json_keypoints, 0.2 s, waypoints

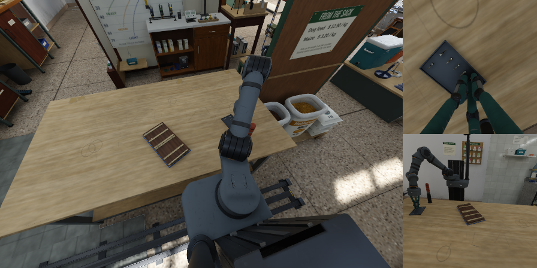R 518 -280 21, 2 -7 -100, 20 -98 8, 12. Base. Camera 8 148 788, 54 -16 -83, -29 -96 0
{"arm": {"points": [515.4, -270.8, 140.2, 514.5, -263.8, 19.3, 521.1, -295.5, 21.8]}, "base": [0.0, 0.0, 0.000]}

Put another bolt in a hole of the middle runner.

{"arm": {"points": [515.6, -270.3, 139.4, 514.8, -263.4, 18.5, 521.4, -295.1, 21.0]}, "base": [0.0, 0.6, 0.000]}
